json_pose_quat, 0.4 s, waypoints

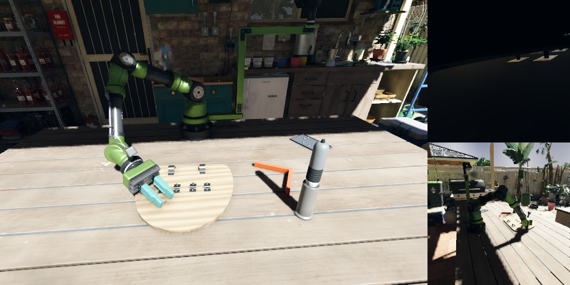R 482 -87 31, 59 71 -38, -77 64 -1, 30. Camera 906 29 422, -88 5 -47, 7 100 -2
{"arm": {"position": [0.482, -0.087, 0.031], "rotation": [0.506, -0.354, 0.751, 0.234], "gripper": 0.030}}

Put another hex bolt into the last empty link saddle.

{"arm": {"gripper": 0.021}}
